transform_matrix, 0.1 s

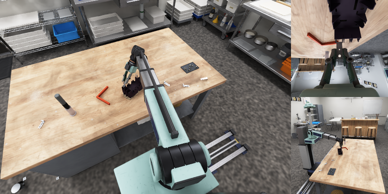R 696 -27 143, -22 59 -77, -94 -35 0, 17. Base. Camera 20 138 899, 52 -25 -82, -44 -90 0
matrix: 0.270 -0.936 -0.225 0.696 -0.725 -0.352 0.593 -0.027 -0.634 0.003 -0.773 0.143; gripper: 0.017
base: 0.000 0.000 0.000

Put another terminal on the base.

matrix: 0.278 -0.936 -0.216 0.696 -0.746 -0.351 0.565 -0.027 -0.605 0.004 -0.796 0.138; gripper: 0.000
